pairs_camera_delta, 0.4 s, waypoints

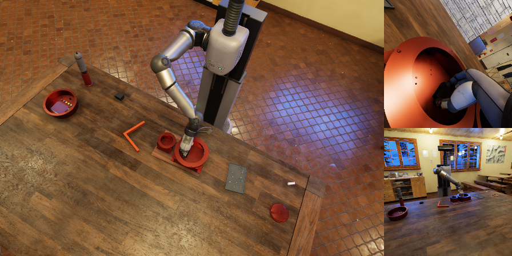R -30 125 1254, -12 53 84, -40 75 -53, 20, tips 13 17 105, 13 61 105, 5 38 53, -9 36 47. Base. Camera 1168, 10 -51 -85

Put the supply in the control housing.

position x=+0 y=+2 z=+2 grip=-19 thumb thumb_x=+0 thumb_y=+9 thumb_z=-2 index index_x=+1 index_y=-8 index_z=-2 middle middle_x=+0 middle_y=+0 middle_z=+0 ring ring_x=+0 ring_y=-1 ring_z=+0 | base forward=+0 left=+0 turn_left=+0.0
